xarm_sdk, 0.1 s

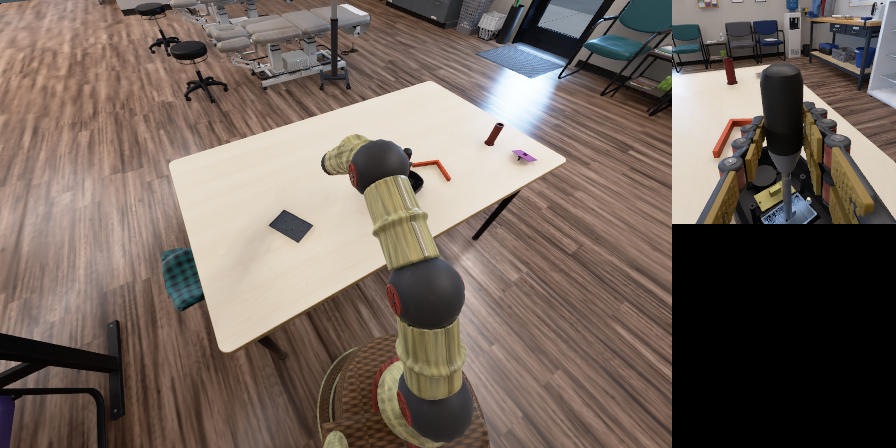R 745 -166 176, 10 -98 -18, -99 -10 1, 36. Base. Camera 53 182 793, 58 -8 -81, -13 -99 0
arm.set_servo_cartesian([745.3, -166.4, 176.4, 176.9, -79.4, -81.3])
arm.set_gripper_position(229)
base.move(0.0, 0.0, 0.0)

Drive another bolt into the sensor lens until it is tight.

arm.set_servo_cartesian([746.0, -168.3, 176.8, 177.1, -79.5, -81.4])
arm.set_gripper_position(0)
base.move(0.0, 0.1, 0.0)
